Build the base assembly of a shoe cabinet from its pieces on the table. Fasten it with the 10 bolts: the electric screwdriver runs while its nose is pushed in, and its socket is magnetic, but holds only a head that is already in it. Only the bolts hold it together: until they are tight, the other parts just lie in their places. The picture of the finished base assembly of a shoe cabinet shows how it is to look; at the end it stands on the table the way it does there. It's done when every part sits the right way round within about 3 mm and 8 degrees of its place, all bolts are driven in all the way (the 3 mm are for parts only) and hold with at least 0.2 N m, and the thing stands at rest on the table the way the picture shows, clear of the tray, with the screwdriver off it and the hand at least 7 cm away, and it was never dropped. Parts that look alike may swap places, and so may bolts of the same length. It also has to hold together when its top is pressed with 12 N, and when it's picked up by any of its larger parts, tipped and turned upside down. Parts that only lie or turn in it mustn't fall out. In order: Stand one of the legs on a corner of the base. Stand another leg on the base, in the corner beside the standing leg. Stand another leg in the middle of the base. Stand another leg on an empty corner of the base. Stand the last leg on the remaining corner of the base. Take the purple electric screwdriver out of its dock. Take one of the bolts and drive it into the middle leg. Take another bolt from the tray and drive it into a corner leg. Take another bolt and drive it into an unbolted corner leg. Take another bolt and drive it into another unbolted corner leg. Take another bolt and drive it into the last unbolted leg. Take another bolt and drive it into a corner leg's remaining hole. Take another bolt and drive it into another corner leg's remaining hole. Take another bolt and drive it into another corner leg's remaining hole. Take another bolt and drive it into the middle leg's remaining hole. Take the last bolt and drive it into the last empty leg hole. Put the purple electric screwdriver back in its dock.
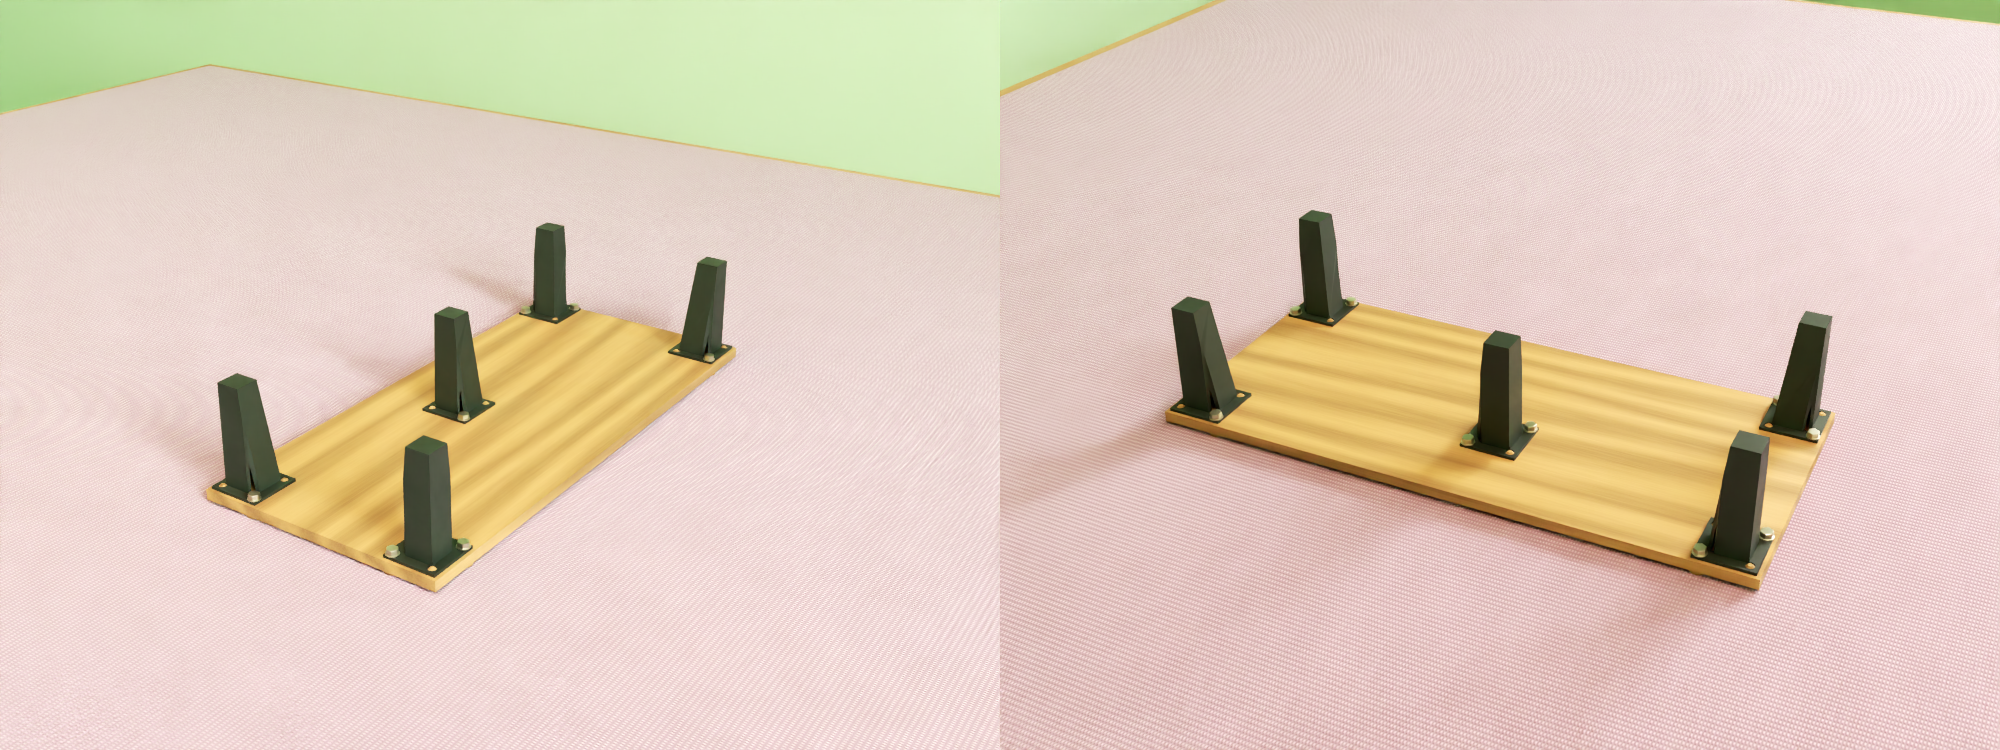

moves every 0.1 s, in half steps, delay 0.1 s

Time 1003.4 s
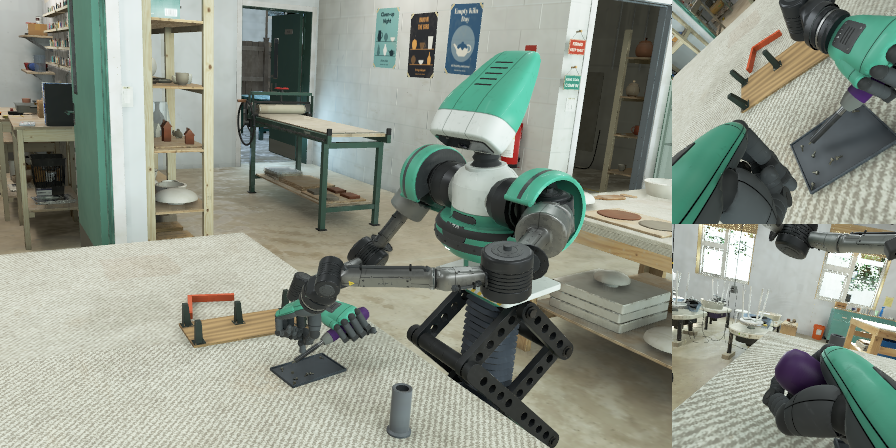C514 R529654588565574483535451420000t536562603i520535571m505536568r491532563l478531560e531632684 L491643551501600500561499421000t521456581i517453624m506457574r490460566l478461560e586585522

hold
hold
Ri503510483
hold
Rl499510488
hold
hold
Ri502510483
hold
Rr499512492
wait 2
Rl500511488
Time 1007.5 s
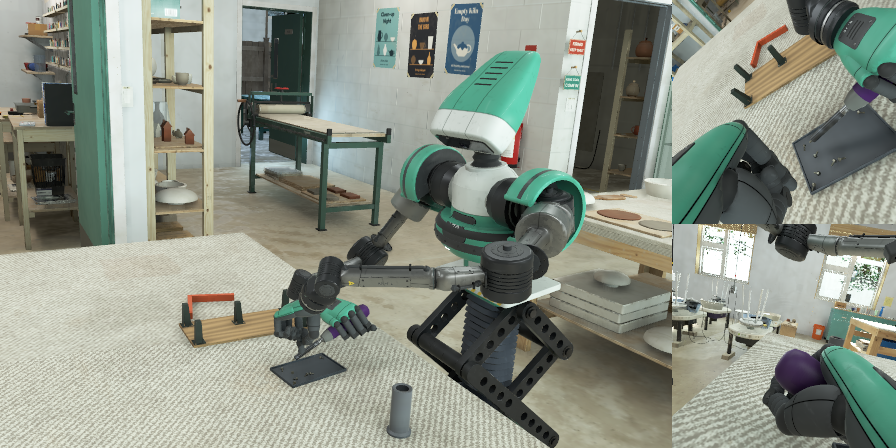C514 R529652588565574483534451420000t536562603i520535571m505536568r491532563l478531560e531632684 L490643552502600501567499426000t521456581i517453624m506457574r490460566l478461560e586585522

R436438486517524475500 L486506512512450492500
R429436484519526471500 L486506510514448492500e506490494
R426436486517528471500r498511491e468474491 L488506510516448493500
R426436488515528471500 L488504510516448495500
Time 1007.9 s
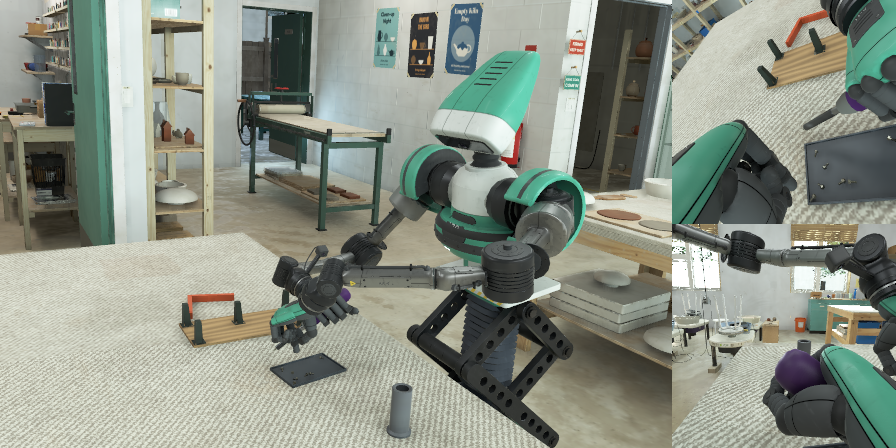C514 R515638585576562480510458410000t536562603i520535571m505536568r491532563l478531560e524627681 L487645554507599512590499456000t521456581i517453624m506457574r490460566l478461560e586583522

R426438490513528470500 L488506510516448495500
R430440486511528468500 L488506512516448497500
R429442484509528468500l500511489 L488506510516448499500
R429440484505528466500m500509488 L490506510516448499500
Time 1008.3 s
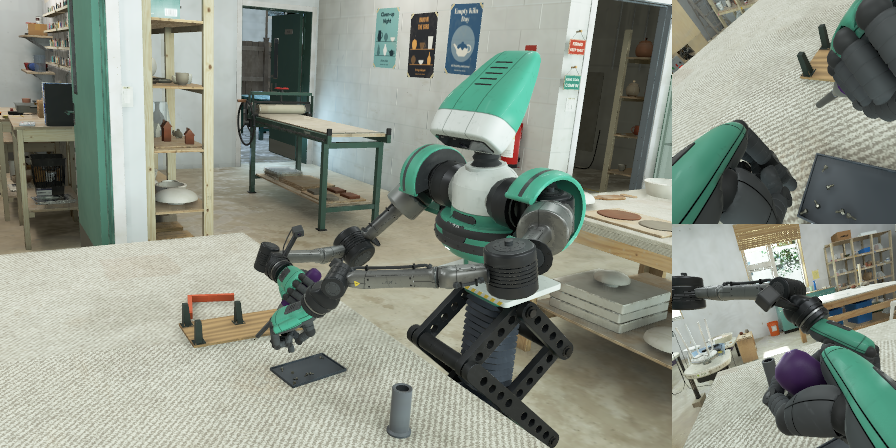C514 R501627582583547470486467407000t536562603i520535571m505536568r490532563l478531560e520623679 L484646557504597524599499487000t521456581i517453624m506457574r490460566l478461560e587583521

R430442488503528466500 L490506512516448501500
R432442490501528466500r499512492 L490506514516446503500e500500500
R434442490499528468500 L490508514516446503500
R434442488497528468500 L490506514516448505500
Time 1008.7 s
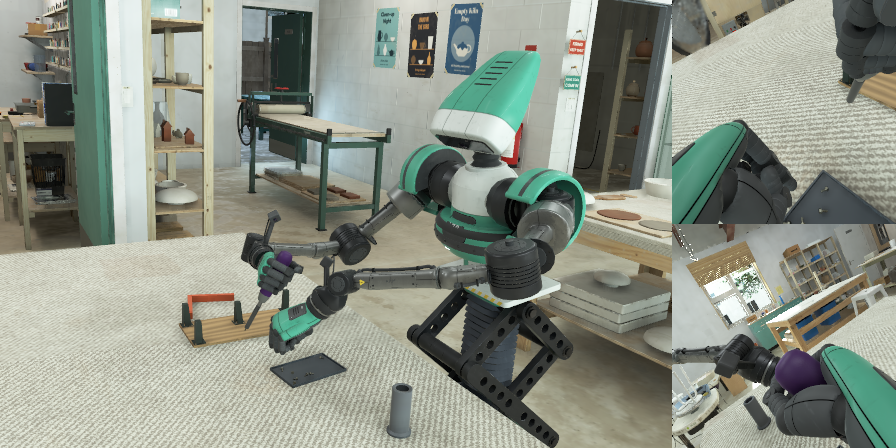C514 R486614579585526455460476411000t536562603i520535571m505536568r490532563l478531560e517620676 L482647559492594534597500525000t521456581i517453624m506457574r490460566l478461560e588582520

R432440486493528466500 L491508516514448508500
R433438484491528466500 L491506516514448510500
R439442484491526470500m501509488 L491506516514446510500
R449446486491524474500e494492492 L492506514512446512500e487536520
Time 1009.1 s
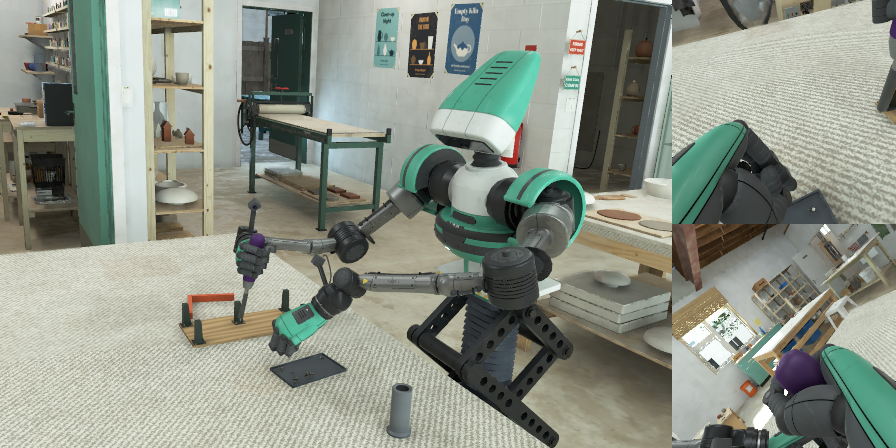C514 R472601576578503438439486422000t535562603i520535571m505536568r491532563l478531560e516618673 L479649563473589538581500558000t521456581i517453624m506457574r490460566l478461560e588589522

R464462489493518482500 L493508516510446514500
R478478495496510490500 L491508516508448514500
L491508518508450514500
R498494500500502500500 L491506516506454514500e469532539
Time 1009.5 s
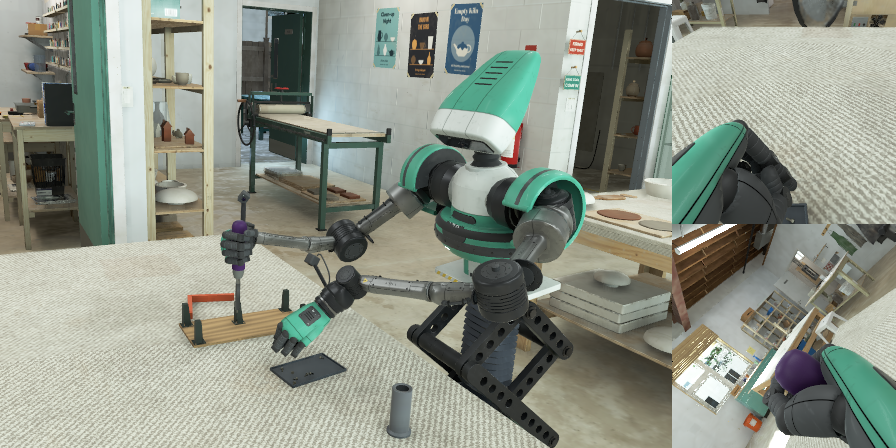C514 R463592573570489429428491431000t536562603i520535571m505536568r491532563l478531560e515617671 L476650566452582531554500584000t521456581i517453624m506457574r490460566l478461560e584597527

L496506514504464510500
R502498500 L498504508502476508500
Rr499512491
L500500502
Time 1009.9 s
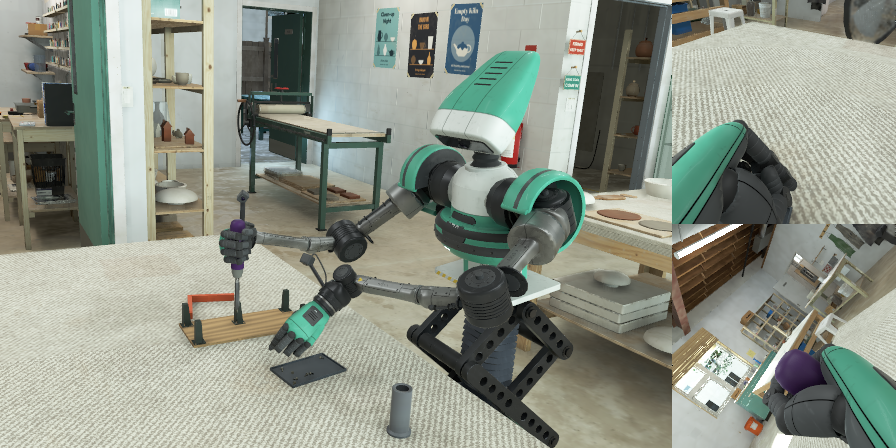C514 R462592573569488429428491432000t536562603i520535571m505536568r491532563l478531560e515617671 L475651568439577519530500595000t521456581i517453624m506457574r490460566l478461560e580602534

Ri503510483
hold
hold
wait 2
Ri502510483
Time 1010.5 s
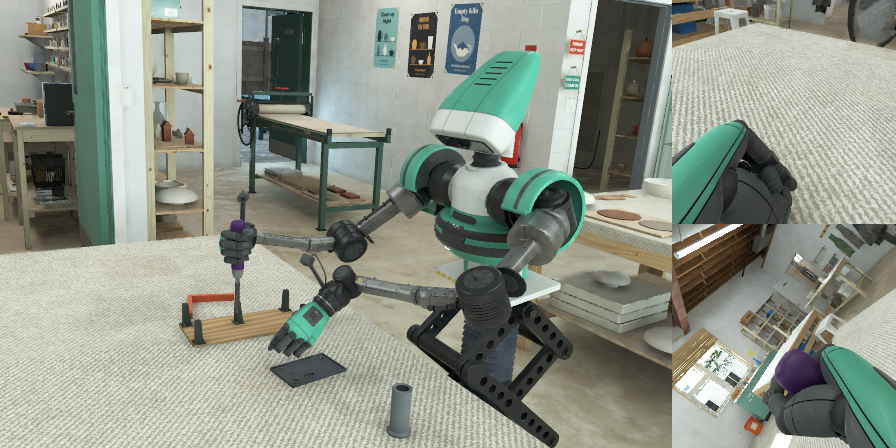C514 R463592573569488429428491432000t536562603i520535571m505536568r491532563l478531560e515617671 L474651568439577519529500596000t521456581i517453624m506457574r490460566l478461560e580602534

B502493500
B504481500
B507467501
B510456501
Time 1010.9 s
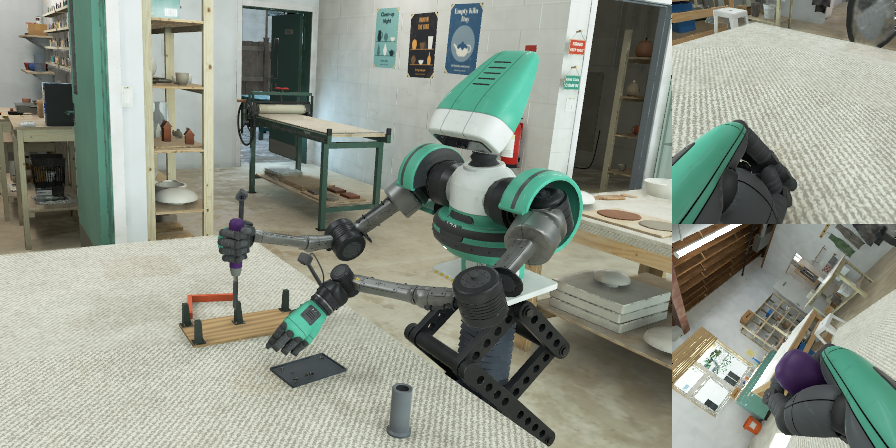C514 R460592575569489429428491431000t536562603i520535571m505536568r491532563l478531560e513617674 L472651571438576519529499596000t521456581i517453624m506457574r490460566l478461560e577602537

B512446501
B513441501
B514438501
L502498500 B514439501
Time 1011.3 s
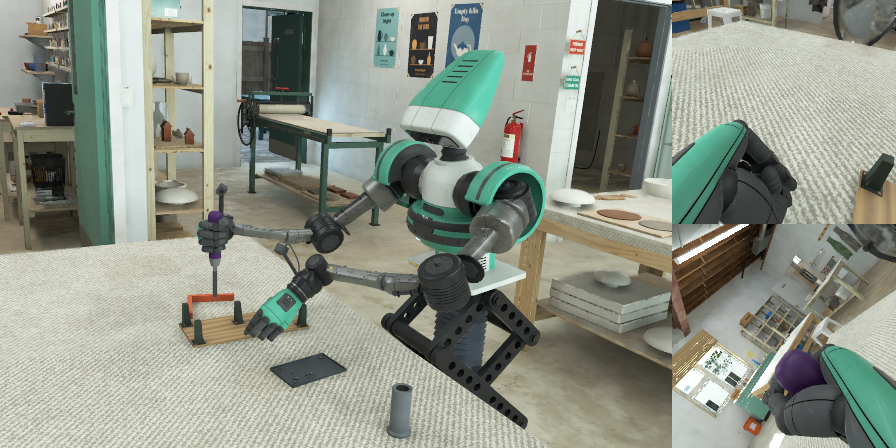C514 R442592596569488429428491431000t536562603i520535571m505536568r491532563l478531560e494617695 L454651591438577519529500596000t521456581i517453624m506457574r490460566l478461560e559602558

Ri501510483r499512492 B513442501
B511450501
B509460501
B506473501
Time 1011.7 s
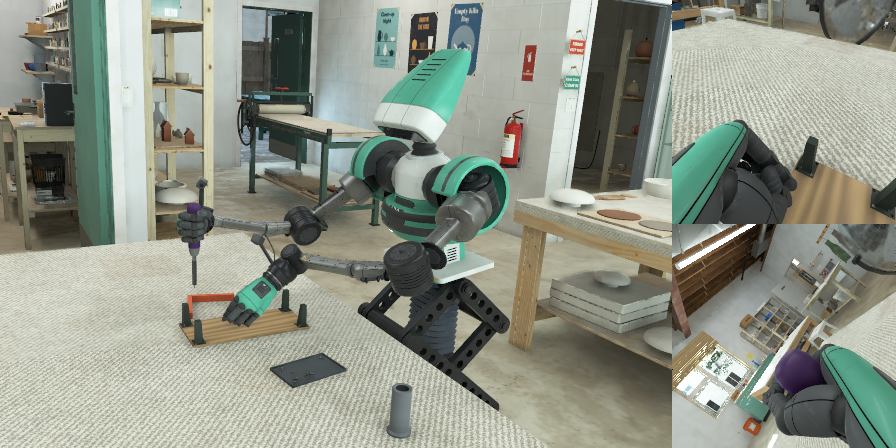C514 R427592613569488429428491431000t535562603i519535571m505536568r491532563l478531560e480617711 L439651607439577518528500596000t521456581i517453624m506457574r490460566l478461560e545602574

B503486500
hold
hold
hold
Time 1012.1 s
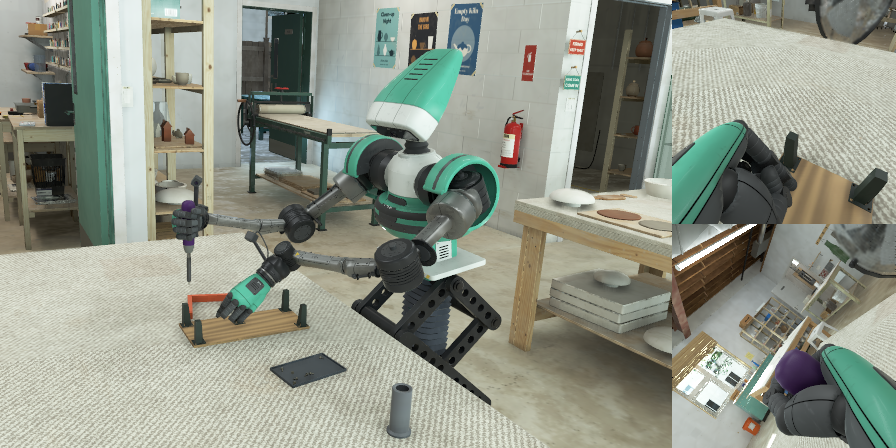C514 R426592614570488429428491431000t535562603i519535571m505536568r491532563l478531560e477617713 L438651609438577518528500596000t521456581i517453624m506457574r490460566l478461560e543602577

Ri502510483
hold
hold
hold
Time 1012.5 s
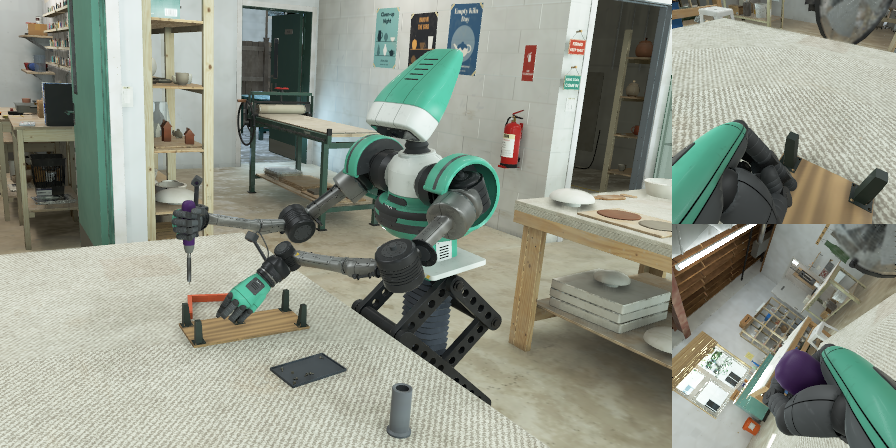C514 R425592615569488429428491431000t535562603i520535571m505536568r491532563l478531560e477617713 L437651610438577518528500596000t521456581i517453624m506457574r490460566l478461560e543602577

hold
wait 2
Rl499510488
Rr499511491
hold
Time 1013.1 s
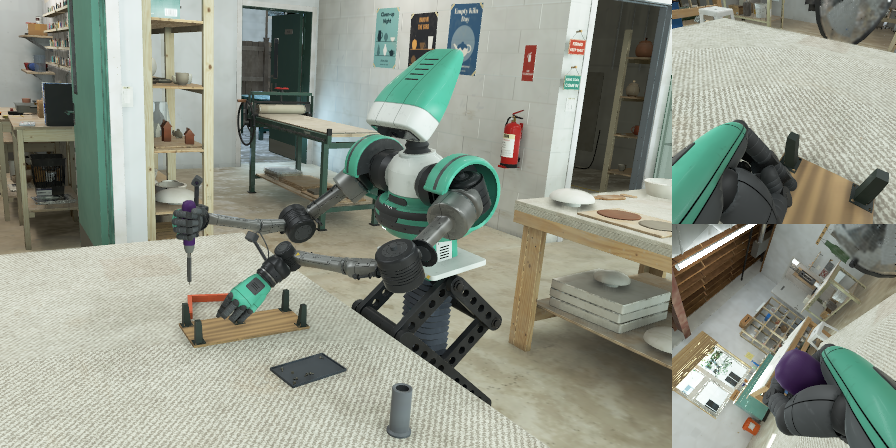C514 R425592614569488429428491431000t535562603i520535571m505536568r491532563l478531560e477617713 L437651610438577518528500596000t521456581i517453624m506457574r490460566l478461560e543602577

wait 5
Rl500511489
hold
Rr499512492
hold
R502500500
R500508500
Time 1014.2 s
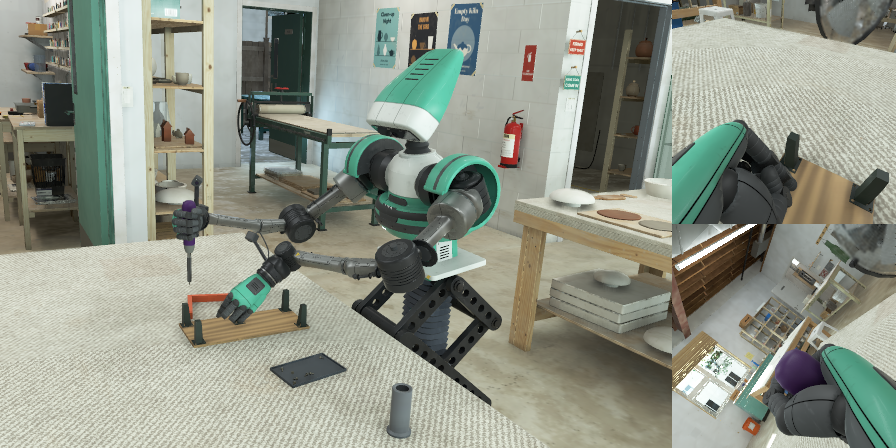C514 R425592614569488429428491431000t535562603i520535571m505536568r491532563l478531560e477617713 L437651610438577518528500596000t521456581i517453624m506457574r490460566l478461560e543602577

R500520502
R502534506
R502540508500502500500
R502534506
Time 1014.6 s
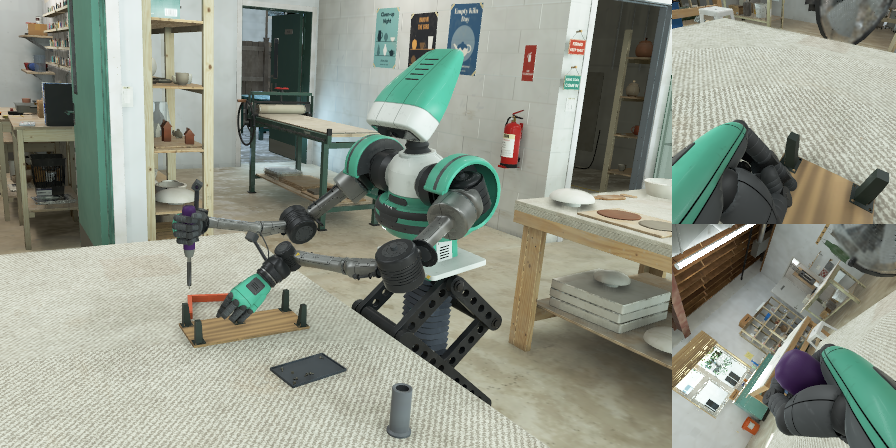C514 R426598615569488429428491431000t535562603i520535571m505536568r491532563l478531560e479619713 L437651609438577518528500596000t521456581i517453624m506457574r490460566l478461560e543602577

R502520504
hold
hold
hold
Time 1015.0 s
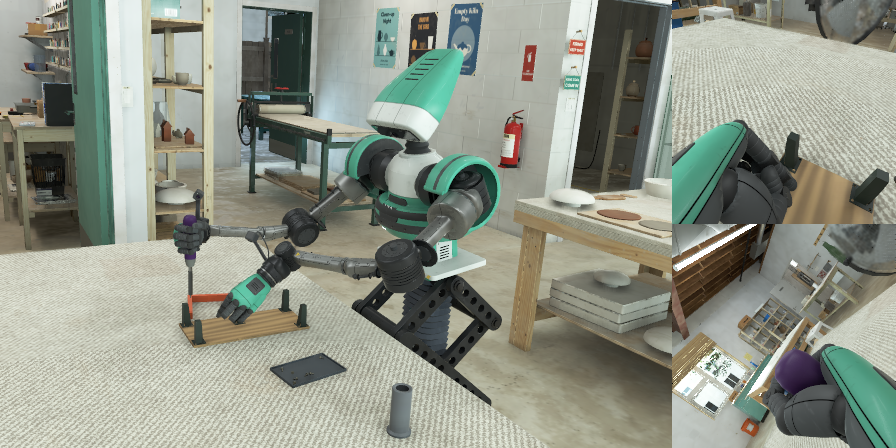C514 R426602616569487428427491432000t535562603i520535571m505536568r491532563l478531560e480620713 L437651609438577518528500596000t521456581i517453624m506457574r490460566l478461560e543602577

hold
hold
Ri503510483
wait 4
Ri502510483
hold
Rr498511491
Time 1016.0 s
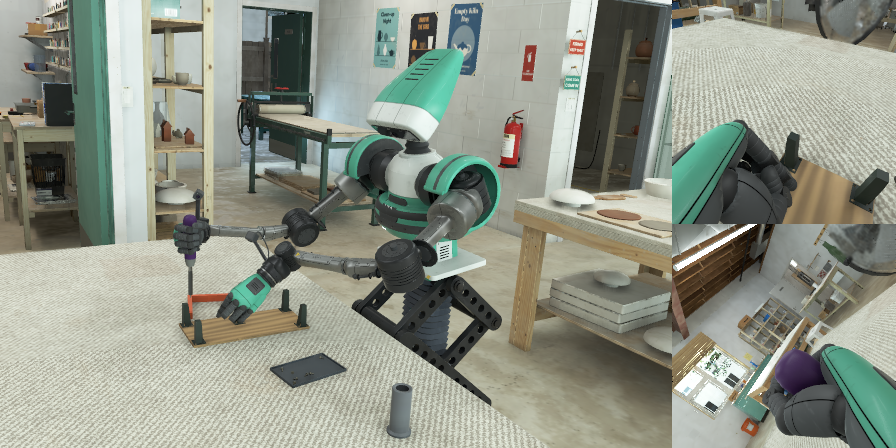C514 R426602616569488429427491432000t536562603i520535571m505536568r491532563l478531560e480620713 L437651610438577518528500596000t521456581i517453624m506457574r490460566l478461560e543602577

hold
hold
hold
Rr499512492
hold
hold
Ri501510483
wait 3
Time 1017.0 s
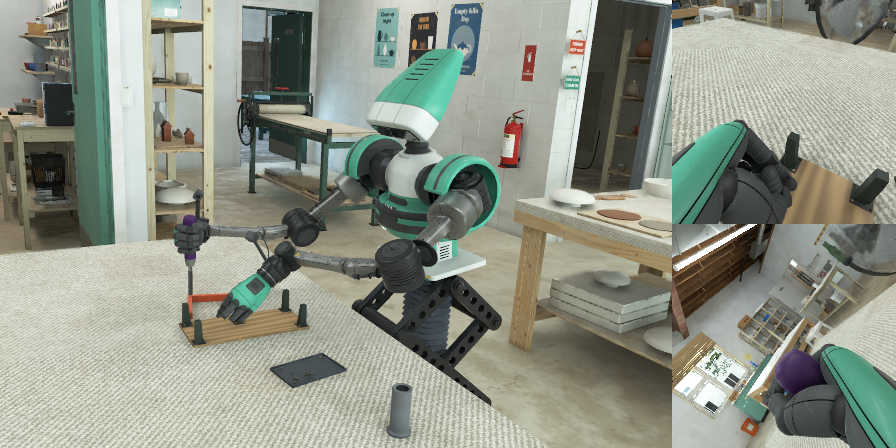C514 R426602616569488429427491432000t535562603i519535571m505536568r491532563l478531560e480620713 L437651610438577518528500596000t521456581i517453624m506457574r490460566l478461560e543602577

hold
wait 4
Ri502510483
hold
hold
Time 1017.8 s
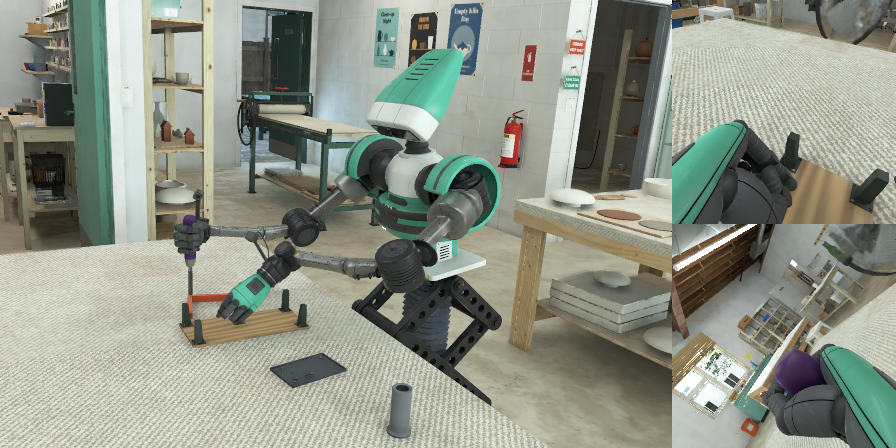C514 R426602616569488429427491432000t535562603i520535571m505536568r491532563l478531560e480620713 L437651610438577518528500596000t521456581i517453624m506457574r490460566l478461560e543602577

hold
hold
hold
hold
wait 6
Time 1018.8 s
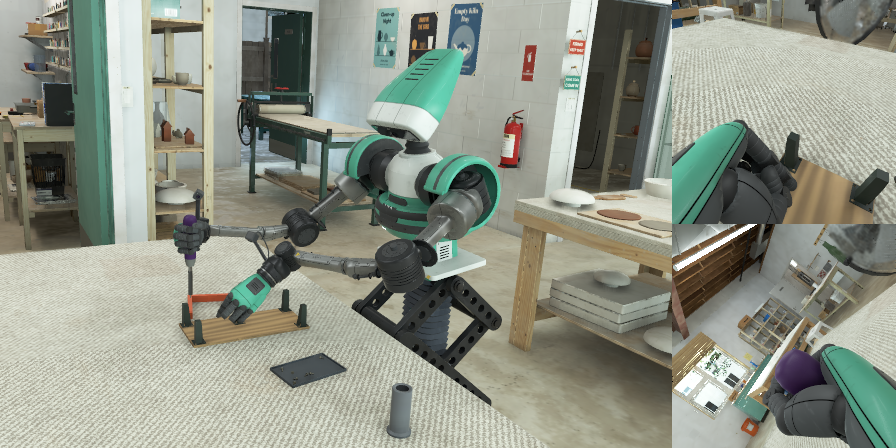C514 R426602616569488429427491432000t535562603i520535571m505536568r491532563l478531560e480620713 L437651610438577518528500596000t521456581i517453624m506457574r490460566l478461560e543602577

hold
Rm500509489
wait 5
Rr499512491
hold
Ri503510483m501509488
hold
hold
hold
